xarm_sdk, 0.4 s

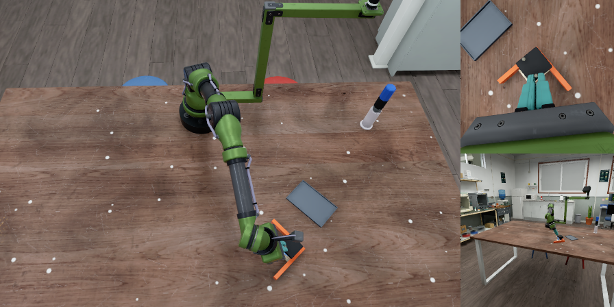R 545 235 85, -9 48 -88, 98 18 0, 6. Camera 773 56 1013, -51 4 -86, 4 100 2
arm.set_servo_cartesian([545.3, 234.6, 85.0, 180.0, -28.9, 100.7])
arm.set_gripper_position(57)

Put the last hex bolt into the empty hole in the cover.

arm.set_servo_cartesian([544.3, 235.1, 81.3, 180.0, -28.9, 99.8])
arm.set_gripper_position(58)
